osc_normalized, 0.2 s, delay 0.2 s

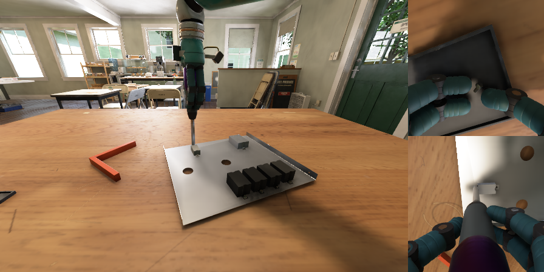R 601 35 154, -2 4 -100, -94 -35 1, 19, tips 0 -19 145, 12 19 147, -12 16 146. L 378 506 2, -1 0 -100, 36 93 0, 8, tips 0 13 129, 12 -12 130, -12 -12 131. Base. Head 0 24. Camera 195 0 235, 91 0 -41, 0 -100 0

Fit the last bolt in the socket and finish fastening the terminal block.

[0.000, 0.000, 0.000, 0.000, 0.000, 0.000, 0.94, 0.000, 0.000, 0.000, 0.000, 0.000, 0.000, 0.000, 0.000, 0.000, 0.000, 0.000, 0.000, 0.000, 0.000, 0.000, 1.00, 0.000, -0.015, 0.000, 0.000, 0.020, 0.001, 0.000, 0.020, 0.001, 0.000, 0.000, 0.000, 0.000, 0.000]
